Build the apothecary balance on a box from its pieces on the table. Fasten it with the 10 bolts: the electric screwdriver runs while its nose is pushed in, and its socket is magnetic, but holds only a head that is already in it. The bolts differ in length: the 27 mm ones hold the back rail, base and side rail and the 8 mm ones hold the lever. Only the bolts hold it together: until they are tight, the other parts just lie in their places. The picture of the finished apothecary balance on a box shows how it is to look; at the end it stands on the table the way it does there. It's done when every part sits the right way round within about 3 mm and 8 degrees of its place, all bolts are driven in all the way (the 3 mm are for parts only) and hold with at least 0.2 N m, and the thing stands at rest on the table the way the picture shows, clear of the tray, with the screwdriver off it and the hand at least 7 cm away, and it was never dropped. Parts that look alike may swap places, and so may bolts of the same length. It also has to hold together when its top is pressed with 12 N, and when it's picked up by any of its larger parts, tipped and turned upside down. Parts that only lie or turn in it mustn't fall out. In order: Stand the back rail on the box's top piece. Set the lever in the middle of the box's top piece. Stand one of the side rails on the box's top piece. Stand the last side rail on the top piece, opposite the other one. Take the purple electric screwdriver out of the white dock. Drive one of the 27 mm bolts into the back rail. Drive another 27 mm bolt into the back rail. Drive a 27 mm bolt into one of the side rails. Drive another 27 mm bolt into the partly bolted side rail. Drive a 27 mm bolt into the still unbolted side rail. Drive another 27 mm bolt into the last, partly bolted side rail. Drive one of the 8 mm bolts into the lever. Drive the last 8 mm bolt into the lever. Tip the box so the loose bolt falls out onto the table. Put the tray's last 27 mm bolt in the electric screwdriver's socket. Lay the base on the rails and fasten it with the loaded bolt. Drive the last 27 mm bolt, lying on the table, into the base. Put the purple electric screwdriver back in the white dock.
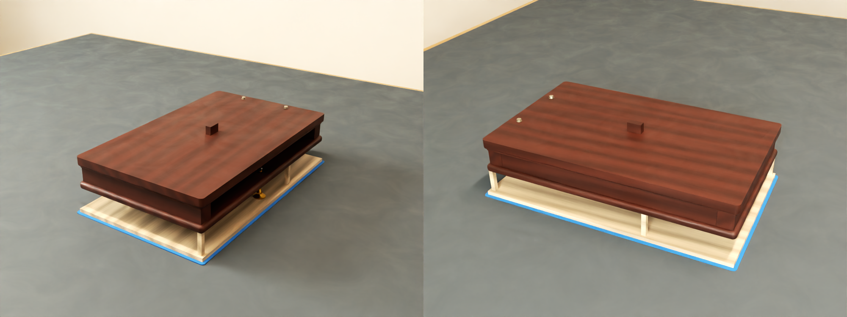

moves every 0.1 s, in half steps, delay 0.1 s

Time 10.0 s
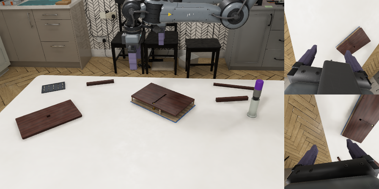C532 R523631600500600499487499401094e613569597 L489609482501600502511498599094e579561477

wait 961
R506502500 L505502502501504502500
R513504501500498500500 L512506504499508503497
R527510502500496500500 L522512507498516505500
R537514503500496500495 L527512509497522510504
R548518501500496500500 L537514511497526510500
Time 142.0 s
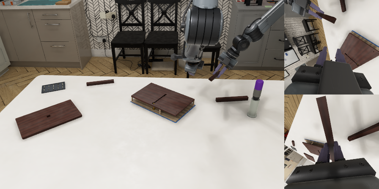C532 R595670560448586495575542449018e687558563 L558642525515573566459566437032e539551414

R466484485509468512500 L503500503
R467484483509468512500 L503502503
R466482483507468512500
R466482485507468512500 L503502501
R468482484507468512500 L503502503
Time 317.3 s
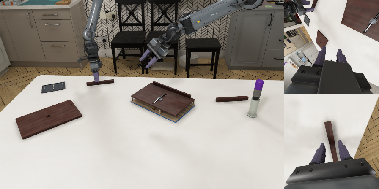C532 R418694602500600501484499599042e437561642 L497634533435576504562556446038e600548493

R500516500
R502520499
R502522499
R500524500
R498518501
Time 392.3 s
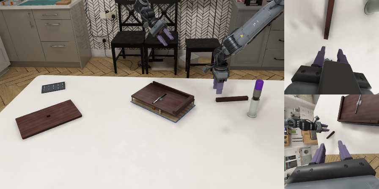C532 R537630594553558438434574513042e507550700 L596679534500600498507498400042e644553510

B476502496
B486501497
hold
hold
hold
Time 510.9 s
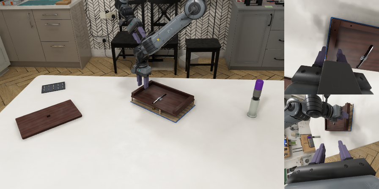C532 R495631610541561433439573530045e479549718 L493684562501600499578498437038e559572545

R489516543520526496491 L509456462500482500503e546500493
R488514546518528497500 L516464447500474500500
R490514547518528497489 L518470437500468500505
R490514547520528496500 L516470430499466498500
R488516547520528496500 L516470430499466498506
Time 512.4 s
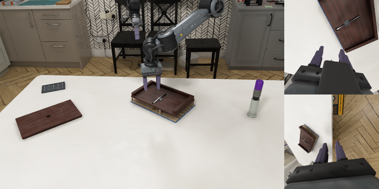C532 R485645648505591459497541591026e489534737 L506657508502600500598498522052e578572548

R490512551520526496500 L516470431499466498500
R489512549520526496500 L514470430500466500504
R491512549520526496500 L511472429500466500500
R493512548520526496496 L516474430499466498500
R494514550518528497500 L516474431499466498500
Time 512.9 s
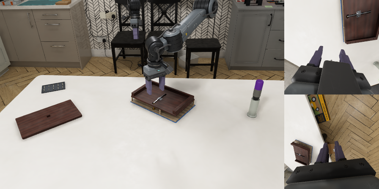C532 R483648662500597477523523595018e490531739 L509649489502600501585498553056e571572548

R494514552520528496500 L518474431500466500504
R493512548520526496500 L517472429500466500500
R493512542518524497496 L515474434499468498500
R496514540516522498500 L514476443499472498500
R499510530512518498500 L515480456500478500500
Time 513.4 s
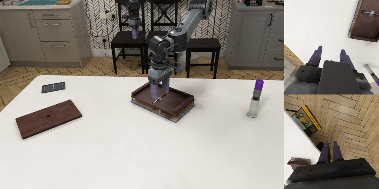C532 R481652675499600495547505588014e490531739 L514642471502600502564498577060e563571542

R499506520510512498500 L511486468498484501500
R498502511506506500500 L506494483498492501505
L502498495500498500500
R501500502
L498500501
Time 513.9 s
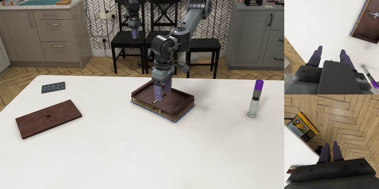C532 R480653679500600501553499584014e491532739 L516639465501600502556498583064e561570538

L500500500500500500497
hold
hold
hold
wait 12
B500500502
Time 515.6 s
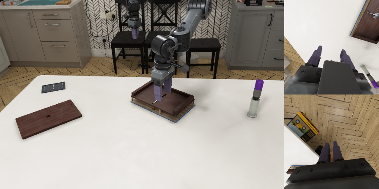C532 R481653679500600501553499585014e491532739 L516639465501600502556498583062e561570538

B501499508
B501497518
B502496528
B503494537
B504493545
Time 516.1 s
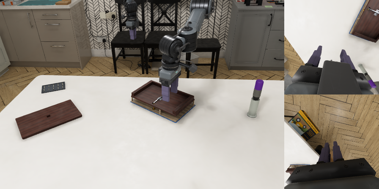C532 R476654676500600501548499588014e484532736 L525639464501600502551498586062e564570540

B505492553
B506491560
B507490567
B507490572
B507490575
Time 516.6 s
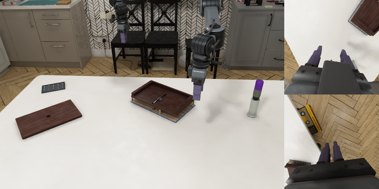C532 R459653660500600501527499596014e455532722 L555639465501600502530498595062e576570547

B507489577
B507488578
L498500501 B507488579
B507489578
B507490575
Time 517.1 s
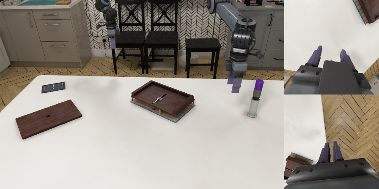C532 R445653635499600501497499600014e423532693 L594639477500600502500498600062e589570562

B507490570
B507490565
B506491560
B505492554
B504493545
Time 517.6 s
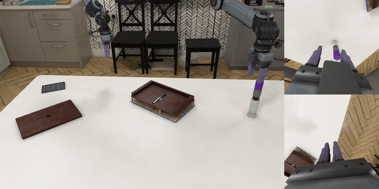C532 R438653610499600500471499596014e402532660 L623639496499600502475498597062e597570577

B503495536
B502496527
B501497518
B501499508
hold
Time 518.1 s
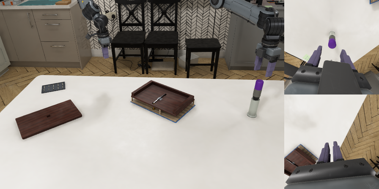C532 R438653600499600500461499592014e395532642 L634639506499600502464498593062e599570585

hold
hold
hold
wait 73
L500506500
L501514502
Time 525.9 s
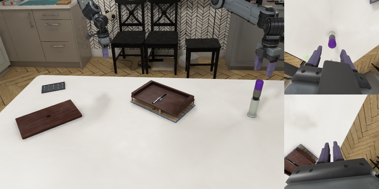C532 R438653600499600500461499592014e395532642 L634639506499600502464498593062e600570585

L501528502
L499540498
L501552497
L500560500499500498500
L498562501
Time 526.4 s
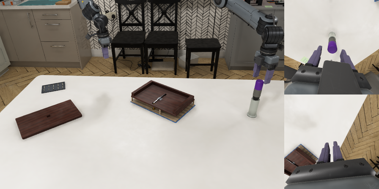C532 R438653599499600500461499592014e395532642 L634650506500600502464498593062e604570585

L496564501
L497558499
L500550500
L501538502
L501526502
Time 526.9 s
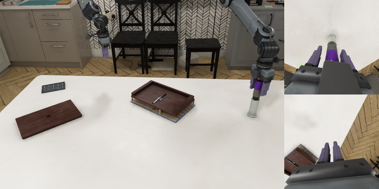C532 R438653600499600500461499592014e395532642 L634666506500600502464498593062e609567580

L501518502
L501512502
hold
hold
hold
hold
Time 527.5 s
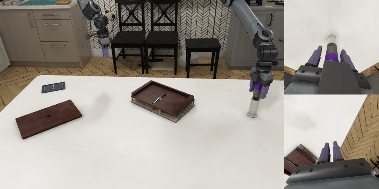C532 R438653600499600500461499592014e395532642 L634669506500600502464498593062e610566578

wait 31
L500500500500500500460
L500500500500500500460
L500500500500500500460
hold
L500500500500500500460
L500500500500500500460
L500500500500500500490
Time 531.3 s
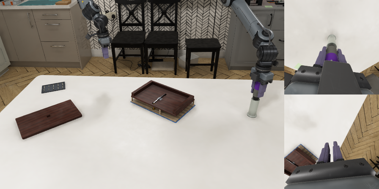C532 R438653600499600500461499592014e395532642 L634669506500600502464498593035e610566578

L500500500500500500490
L500500500500500500490
L500496500
L499488498
L499470498
L499452498
L498442501
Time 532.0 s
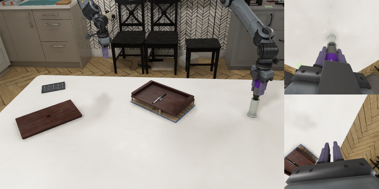C532 R438653600499600500461499592014e395532642 L634665506500600502464498593035e609567580

L500438500
L501436497
L505434496
L503432497
L504430499
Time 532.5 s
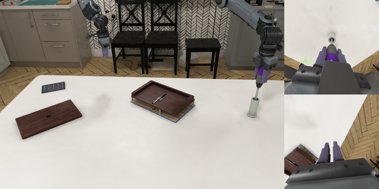C532 R438653600499600500461499592014e395532642 L634647506500600502464498593035e605569586

L500436500
L496446501
L496460501
L497470499
L501482497
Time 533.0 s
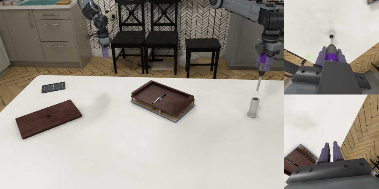C532 R438653600499600500461499592014e395532642 L634633507500600502464498593035e597571585

hold
hold
L500498500
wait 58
B500498502
B501490509
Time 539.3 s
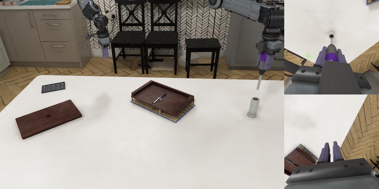C532 R438653600499600500461499592014e395532642 L634632507500600502464498593035e596571585

B502478520
B503465531
B504454541
B505446548
B506442552
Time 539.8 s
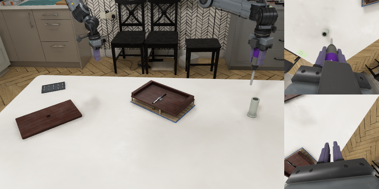C532 R423654591499600500451499587014e379532630 L628632520500600502454498589035e585571592

B507439555
B507440554
B506444551
B505451545
B504460537
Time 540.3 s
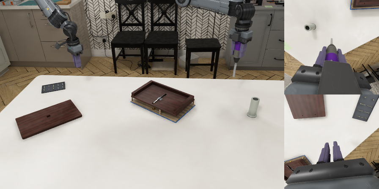C532 R399653571499600500434499575014e348532600 L614632543499600502437498578035e557571605

B502471526
B501483515
hold
hold
hold
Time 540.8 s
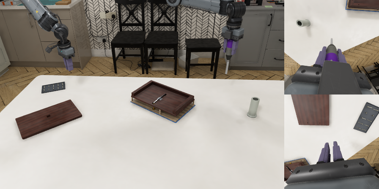C532 R392653563499600500429499571014e336532586 L608632550499600502432498573035e544571608

hold
hold
hold
hold
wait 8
R500510500 L500508500e500510500
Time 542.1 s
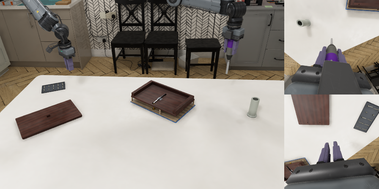C532 R392653563499600500429499571014e336532586 L608632550499600502432498573035e545571608

R500524500e500524500 L500522500e500524500
R503532501e500534500 L501530502e499534498
R502528499 L502526499e499530498
R500514500 L501512497
hold
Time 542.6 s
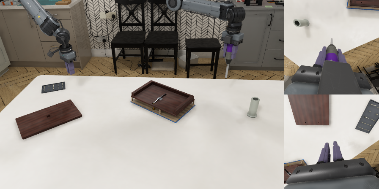C532 R392660563499600500429499571014e337538586 L608638550499600502432498573035e545577608

hold
R502502499
hold
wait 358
R498500501500502500500
R496502501500506500500
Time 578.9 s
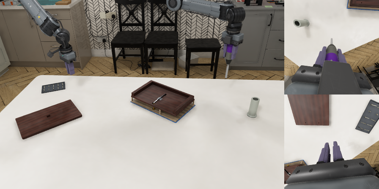C532 R392660563499600500429499571014e337538586 L608638550499600502432498573035e545577608

R493504505500512500500
R488508507500518500500
R480510510500524500500
R475510514500532500500
R473512515500536500500
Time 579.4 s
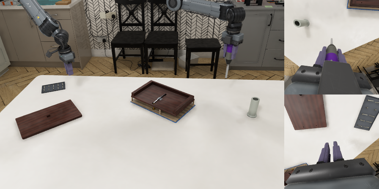C532 R389662565499600500440499580014e336538588 L608638550499600502432498573035e545577608

R473514515500536500500
R475514514500536500500
R475514512500536500500
R475516512500536500500
R473516515500536500500
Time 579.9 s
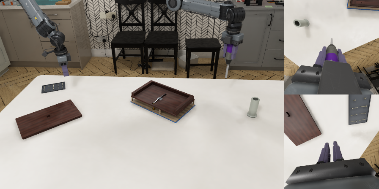C532 R381665568499600501471499596014e335536591 L608638550499600502432498573035e545577608

R473514515500536500503
R475514512500534500500
R476514511500534500500
R475516514500536500500
R473516515500536500503
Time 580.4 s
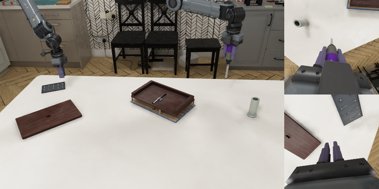C532 R374669572500600501505499600014e335536595 L608638550499600502432498573035e545577608

R475514514500536500495
R477512513498536501500 L500498500
R477514513500536500500
R475514514500536500500
R475514514500536500500
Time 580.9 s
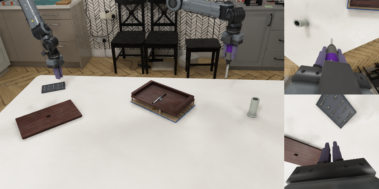C532 R367673576500600501539499592012e335537600 L608638550499600502432498573035e545577609

R473514515500534500500
R475512512500534500500
R474512510500536500500
R475514512500536500500
R475514514500536500503
